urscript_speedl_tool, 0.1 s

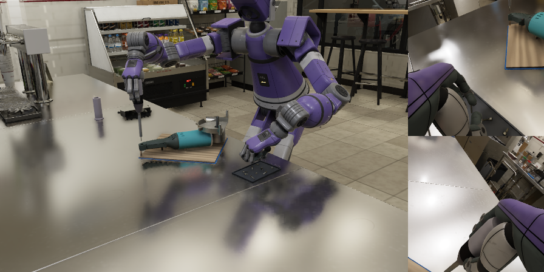R -248 335 1338, 4 100 -6, -17 -5 -98, 29, tips 15 24 124, 23 68 126, 6 69 124, -10 44 56. L 157 535 1195, -11 95 30, 95 1 30, 5, tips 18 -33 106, 18 -61 107, 6 -44 75, -10 -40 66. Base. Camera 572, -1 34 94, 100 2 0

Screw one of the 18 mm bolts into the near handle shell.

speedl(in_tool([0.000, 0.000, 0.000, 0.00, 0.00, 0.00]), a=5) # right
rq_move(217) # right
set_thumb([0.000, 0.000, 0.000]) # right
set_index([0.000, 0.000, 0.000]) # right
set_middle([0.000, 0.000, 0.000]) # right
set_ring([0.000, 0.000, 0.000]) # right
speedl(in_tool([0.000, 0.000, 0.000, 0.00, 0.00, 0.00]), a=5) # left
rq_move(242) # left
set_thumb([0.000, 0.000, 0.000]) # left
set_index([0.000, 0.000, 0.000]) # left
set_middle([0.000, 0.000, 0.000]) # left
set_ring([0.000, 0.000, 0.000]) # left
set_base([0.000, 0.000, 0.00])
